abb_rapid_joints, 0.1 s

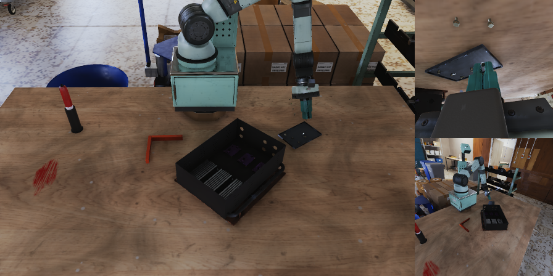R joints -102 58 -14 113 -78 22 -21, 116 412 47, 53 11 -84, -21 98 0, 6. Camera 1176 1 897, -74 1 -67, 1 100 0
MoveAbsJ [-102.1,58.3,-13.8,113.4,-77.7,21.7,-20.8], vmax, fine, tool0;
g_MoveTo 6.0;

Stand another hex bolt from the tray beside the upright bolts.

MoveAbsJ [-94.7,55.9,-5.4,112.3,-65.2,24.9,-29.3], vmax, fine, tool0;
g_MoveTo 3.4;
